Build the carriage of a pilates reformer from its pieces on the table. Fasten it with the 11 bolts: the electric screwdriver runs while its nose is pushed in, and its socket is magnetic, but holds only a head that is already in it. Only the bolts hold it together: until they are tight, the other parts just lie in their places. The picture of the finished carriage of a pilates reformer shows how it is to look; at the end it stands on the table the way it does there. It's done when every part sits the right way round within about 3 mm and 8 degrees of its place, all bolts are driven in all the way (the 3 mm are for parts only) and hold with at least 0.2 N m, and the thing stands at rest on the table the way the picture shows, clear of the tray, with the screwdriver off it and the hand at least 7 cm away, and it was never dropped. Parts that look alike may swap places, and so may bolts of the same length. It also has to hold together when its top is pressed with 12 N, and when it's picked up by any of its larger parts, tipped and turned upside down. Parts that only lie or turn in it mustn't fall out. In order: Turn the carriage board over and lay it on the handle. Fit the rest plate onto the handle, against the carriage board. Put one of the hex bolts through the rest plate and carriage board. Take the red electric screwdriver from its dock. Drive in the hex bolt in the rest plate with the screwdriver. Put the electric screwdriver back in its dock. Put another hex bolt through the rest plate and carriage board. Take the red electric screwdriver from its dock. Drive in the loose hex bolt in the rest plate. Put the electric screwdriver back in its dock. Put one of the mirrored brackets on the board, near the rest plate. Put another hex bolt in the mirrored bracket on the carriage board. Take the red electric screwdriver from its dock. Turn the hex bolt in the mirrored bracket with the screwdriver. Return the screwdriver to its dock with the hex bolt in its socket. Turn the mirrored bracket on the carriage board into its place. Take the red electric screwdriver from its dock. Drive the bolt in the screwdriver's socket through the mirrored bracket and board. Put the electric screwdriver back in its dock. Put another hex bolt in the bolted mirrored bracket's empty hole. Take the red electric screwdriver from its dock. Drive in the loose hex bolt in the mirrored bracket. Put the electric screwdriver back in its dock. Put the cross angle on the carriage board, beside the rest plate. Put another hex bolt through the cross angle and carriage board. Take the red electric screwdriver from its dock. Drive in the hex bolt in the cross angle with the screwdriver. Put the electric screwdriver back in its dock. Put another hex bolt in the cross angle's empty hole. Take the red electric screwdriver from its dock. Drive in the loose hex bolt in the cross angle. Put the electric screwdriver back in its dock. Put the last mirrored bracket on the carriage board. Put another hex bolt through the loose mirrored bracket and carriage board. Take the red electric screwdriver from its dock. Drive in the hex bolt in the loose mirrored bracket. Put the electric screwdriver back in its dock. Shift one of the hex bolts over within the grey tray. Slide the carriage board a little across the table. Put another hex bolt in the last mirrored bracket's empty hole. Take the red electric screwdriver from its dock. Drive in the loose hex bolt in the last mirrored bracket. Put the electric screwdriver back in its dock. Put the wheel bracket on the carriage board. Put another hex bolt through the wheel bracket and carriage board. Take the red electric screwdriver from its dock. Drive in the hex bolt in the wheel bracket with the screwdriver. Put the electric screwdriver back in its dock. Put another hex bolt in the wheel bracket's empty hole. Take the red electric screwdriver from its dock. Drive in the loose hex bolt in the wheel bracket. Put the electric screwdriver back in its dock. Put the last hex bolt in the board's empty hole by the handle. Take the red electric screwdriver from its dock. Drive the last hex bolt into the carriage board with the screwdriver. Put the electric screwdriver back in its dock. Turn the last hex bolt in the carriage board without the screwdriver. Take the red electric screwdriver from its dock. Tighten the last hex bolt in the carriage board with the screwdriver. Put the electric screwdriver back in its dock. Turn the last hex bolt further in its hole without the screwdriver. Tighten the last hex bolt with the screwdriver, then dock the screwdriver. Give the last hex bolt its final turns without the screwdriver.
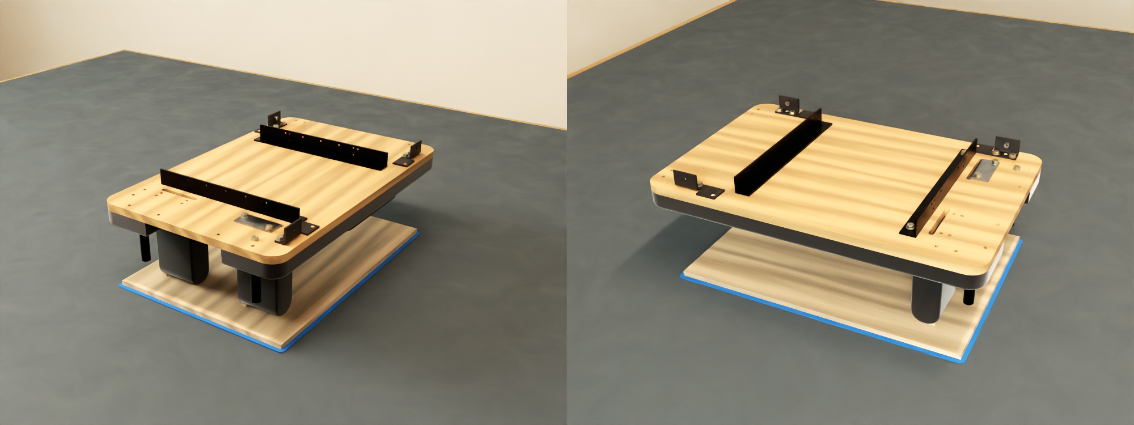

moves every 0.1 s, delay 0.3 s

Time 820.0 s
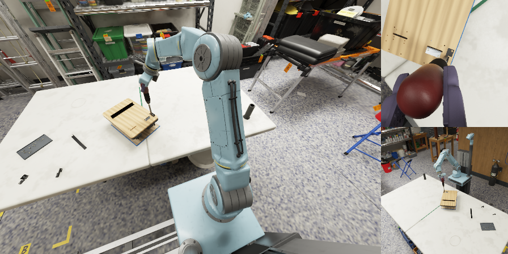C552 R443596394451587501512505599034e518534332

R501500499
hold
R501499500
hold
hold
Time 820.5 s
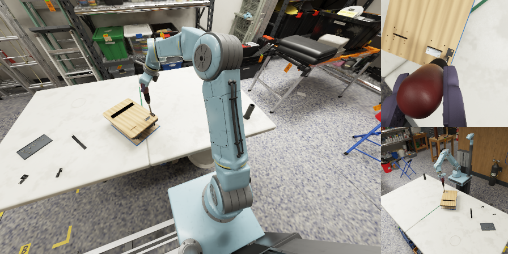C552 R443596394451587502512505599034e518533331

hold
hold
hold
hold
hold
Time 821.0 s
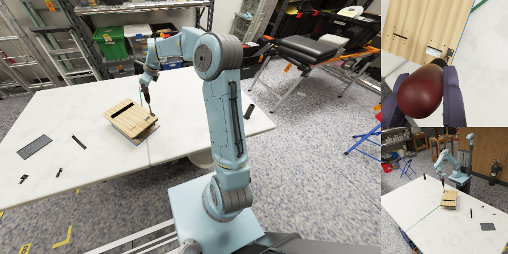C552 R443596394450587501512505599034e518533331

hold
hold
hold
hold
hold
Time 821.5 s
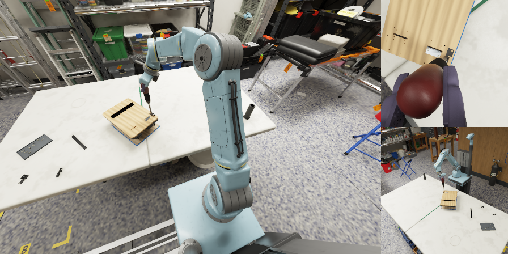C552 R443596394450587501512505599034e518533331

hold
hold
hold
hold
hold
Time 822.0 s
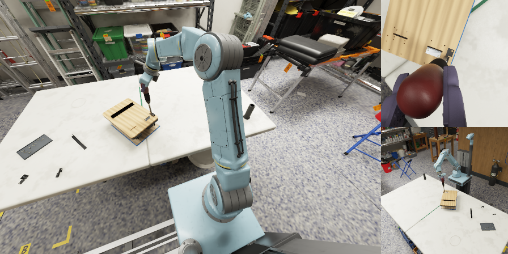C552 R443596394450587501512505599034e518533331

hold
hold
hold
hold
R501500501500500500500
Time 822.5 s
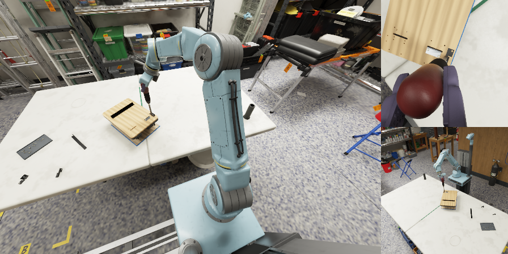C552 R443596394450587501512505599034e518533332

R501500501499500500500
R502500502
R502500502499500501500
R502500502
R502500502499500500500
